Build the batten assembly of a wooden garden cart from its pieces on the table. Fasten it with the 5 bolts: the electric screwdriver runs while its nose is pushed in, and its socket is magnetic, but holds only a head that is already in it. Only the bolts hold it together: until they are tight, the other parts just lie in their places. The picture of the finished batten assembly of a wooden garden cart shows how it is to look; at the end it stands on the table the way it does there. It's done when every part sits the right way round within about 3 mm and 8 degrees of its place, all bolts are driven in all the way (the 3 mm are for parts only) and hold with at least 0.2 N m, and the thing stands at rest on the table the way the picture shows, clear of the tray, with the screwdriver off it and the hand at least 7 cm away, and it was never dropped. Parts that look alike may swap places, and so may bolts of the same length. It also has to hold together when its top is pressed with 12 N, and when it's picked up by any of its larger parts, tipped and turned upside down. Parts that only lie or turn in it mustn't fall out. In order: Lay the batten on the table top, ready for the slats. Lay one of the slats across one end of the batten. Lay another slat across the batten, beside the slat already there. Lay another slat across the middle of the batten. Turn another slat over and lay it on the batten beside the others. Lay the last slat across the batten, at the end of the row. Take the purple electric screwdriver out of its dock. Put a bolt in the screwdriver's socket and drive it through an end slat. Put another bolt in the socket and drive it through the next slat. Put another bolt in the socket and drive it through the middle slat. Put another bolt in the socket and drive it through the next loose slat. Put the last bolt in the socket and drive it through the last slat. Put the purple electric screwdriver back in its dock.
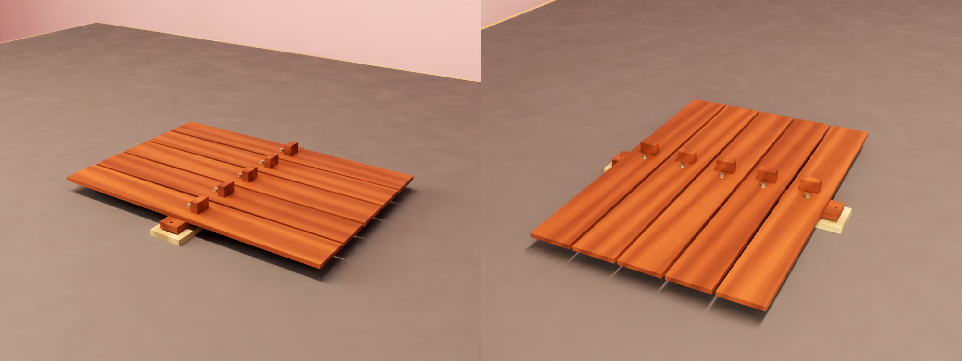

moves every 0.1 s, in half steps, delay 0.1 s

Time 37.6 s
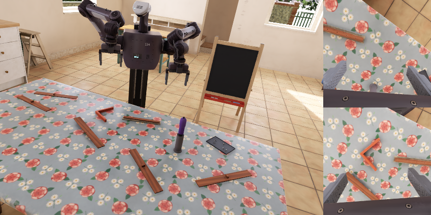C527 R431610588500600500599500513110e380538645 L533622570500600500599499514110e554551642

R501498503 L501498503
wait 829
B501500496
B503498485
R499500502 B507497470
L495500502 B510495456
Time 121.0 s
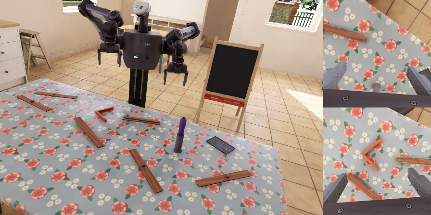C527 R426610589500600500600500509110e377538647 L527622566500600500600500509110e551551636

B513494445
B514493437
B515492432
B516491430
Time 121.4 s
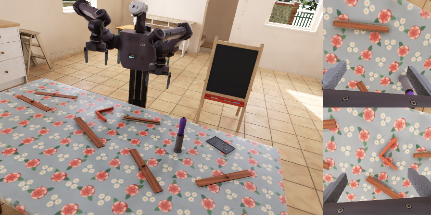C527 R401611592500600500599500490110e365538659 L496623550500600500600500490110e534551615

B516492431
B514493436
B512493444
B511494453
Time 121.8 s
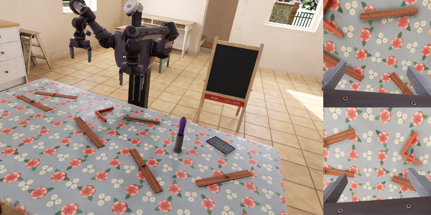C527 R375611602500600500595500468110e355538674 L459623540501600500595499469110e512551597

B508497466
B504499481
hold
hold
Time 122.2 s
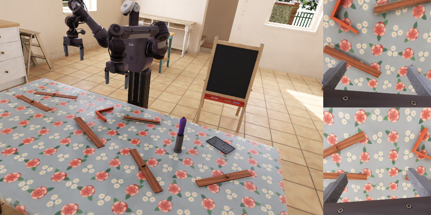C527 R369611605501600500593499464110e352538679 L450622539501600500593499464110e504551592

hold
hold
hold
hold
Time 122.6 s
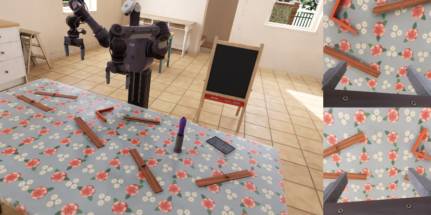C527 R370611605500600500593500464110e353538679 L450623539501600500593499464110e504551592

hold
hold
hold
hold
hold
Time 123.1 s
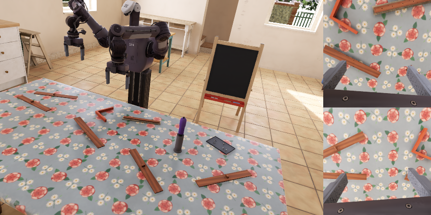C527 R370610605500600500593500464110e353538679 L450622539500600500593499464110e504551592

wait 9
L501500503500500500497
L504504504500504500500
L511510510500508500487
L520522519500516500500e524492505
L528536528500526500482e538488510
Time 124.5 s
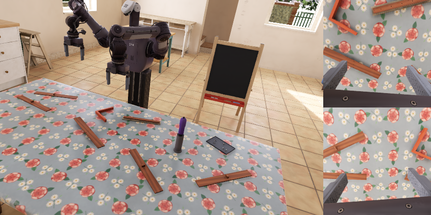C527 R370611605500600500593500464110e353538679 L452624541501600500592499460097e507550593

L538550535500534500500
L544562538500542500486
L545566539499546502500e555516501
L546566541499546502485
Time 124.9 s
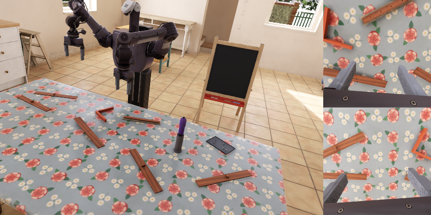C527 R370610605500600500593500464110e352538679 L461639549500600500573499432069e520551594

L547566544500546500500e554532496
L547570544500546500492e554544491
L547570544500548500500e555548494
L549566545500548500500e554552496
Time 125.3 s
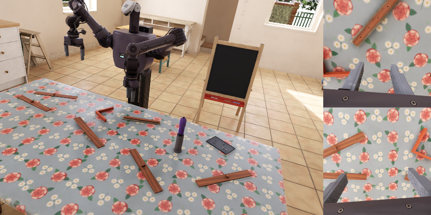C527 R370610605500600500593500464110e353538679 L472655559500600499544499410047e534560593

L547562544500546500500
L547564544500544500500e547552504
L542562541500540500500e544560502
L535554538500536500503e536552505
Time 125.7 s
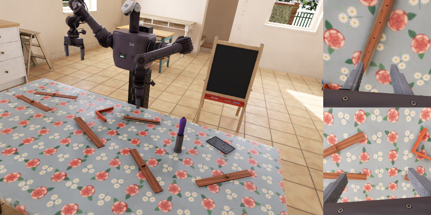C527 R370610605500600500593500464110e352538679 L482669568500600500511500401047e546572594

L524540528500528500500
L516526517500518500500e513524502
L509512509500510500500
L504504506500502500495
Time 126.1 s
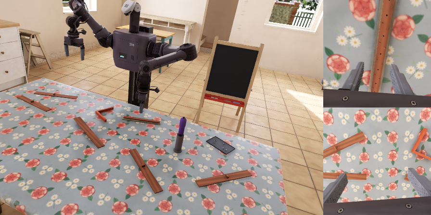C527 R370610605500600500593500464110e352538679 L486676572499600500495500400050e550578596

hold
hold
L499498502500500500505
hold
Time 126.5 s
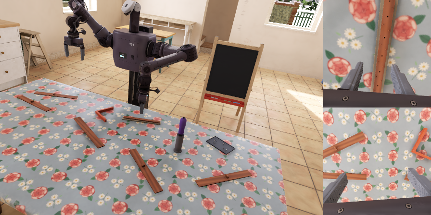C527 R370610605500600500593500464110e352538679 L486676572499600500495500400045e550578596

hold
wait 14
L503502499
L502512496498502499500
L504528493
